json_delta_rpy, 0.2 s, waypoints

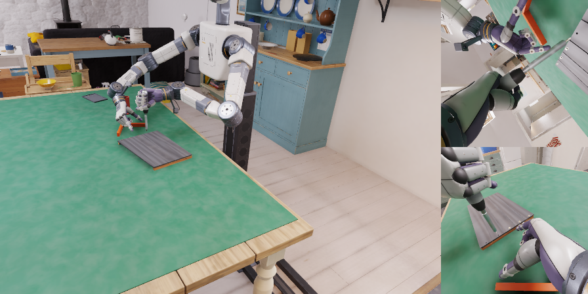R 546 11 46, -56 42 -71, 65 75 -7, 72, tips 15 -12 123, 16 106 124, 7 43 74, -10 40 66, -22 39 59. L 568 119 185, 86 50 -13, -49 87 10, 0, tips 35 -64 103, 20 -38 67, 6 -37 67, -9 -34 62, -22 -33 58. Base. Camera 988 1510 733, -48 -74 -46, -85 52 6

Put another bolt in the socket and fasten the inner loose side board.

{"right": {"position": {"x": -0.2, "y": 0.0, "z": 0.2}, "grip": 0.74, "thumb": {"thumb_x": 0.1, "thumb_y": 0.2, "thumb_z": 0.2}, "index": {"index_x": 0.0, "index_y": 0.0, "index_z": 0.2}, "middle": {"middle_x": 0.0, "middle_y": 0.0, "middle_z": 0.1}, "ring": {"ring_x": 0.0, "ring_y": 0.0, "ring_z": 0.1}, "little": {"little_x": 0.1, "little_y": 0.0, "little_z": 0.1}}, "left": {"position": {"x": 1.0, "y": -0.1, "z": -4.1}, "rotation": {"roll": -0.2, "pitch": 0.2, "yaw": 0.0}, "thumb": {"thumb_x": -0.8, "thumb_y": -1.7, "thumb_z": -0.9}, "index": {"index_x": 0.0, "index_y": -9.0, "index_z": -10.0}, "middle": {"middle_x": -0.2, "middle_y": -8.1, "middle_z": -10.8}, "ring": {"ring_x": -0.7, "ring_y": -8.0, "ring_z": -7.0}, "little": {"little_x": -0.7, "little_y": -8.9, "little_z": -10.2}}, "base": {"forward": 0.0, "left": -0.2, "turn_left": 0.0}}
